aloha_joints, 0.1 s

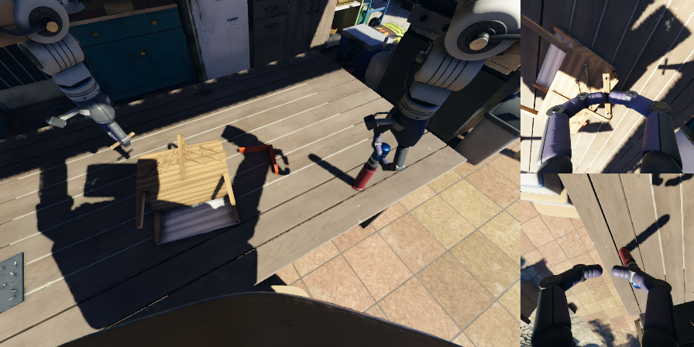R joints 113 34 -117 96 -73 16 148, 419 -287 250, 0 0 -100, 100 5 0, 11, tips 0 -14 130, 0 14 130. L joints 106 31 -119 64 -77 21 -4, 483 362 242, 0 1 -100, 60 80 1, 3, tips 0 10 130, 0 -10 130. Torso joints 564. Base. Head 0 55. Camera 92 -1 662, 57 0 -82, 0 -100 0
[1.858, 0.534, -2.079, 1.120, -1.342, 0.370, -0.070, 0.03, 0.000, 0.010, 0.130, 0.000, -0.010, 0.130, 1.964, 0.592, -2.043, 1.681, -1.280, 0.281, 2.577, 0.09, 0.000, -0.014, 0.130, 0.000, 0.014, 0.130, 0.564, 0.000, 0.000, 0.000, 0.000, 0.959]

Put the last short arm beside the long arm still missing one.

[1.858, 0.536, -2.079, 1.121, -1.341, 0.370, -0.070, 0.00, 0.000, 0.007, 0.128, 0.000, -0.005, 0.127, 1.964, 0.589, -2.043, 1.679, -1.281, 0.282, 2.577, 0.09, 0.000, -0.014, 0.130, 0.000, 0.014, 0.130, 0.564, 0.000, 0.000, -0.027, 0.000, 0.958]
